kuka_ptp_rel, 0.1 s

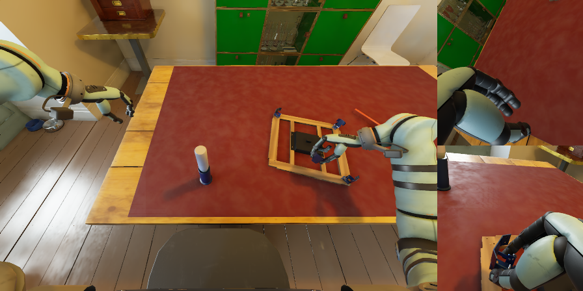R joints 15 45 19 106 134 -123 29, 397 -328 114, -34 37 -86, 75 66 -1, 10, tips 13 23 104, 13 52 106, 6 38 53. L joints 59 95 -39 122 111 -64 30, 471 273 232, 0 0 -100, -82 57 0, 19, tips 13 -23 105, 18 -55 105, 4 -56 105. Torso joints 194. Base. Head 0 46. Camera 168 0 540, 55 0 -84, 0 -100 0

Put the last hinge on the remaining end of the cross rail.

R: PTP_REL {A1 0.60, A2 -3.17, A3 -1.38, A4 1.92, A5 -5.30, A6 1.86, A7 1.76}
R: GRIP(0.0)
L: PTP_REL {A1 0.06, A2 0.07, A3 0.05, A4 0.02, A5 0.10, A6 -0.04, A7 0.00}
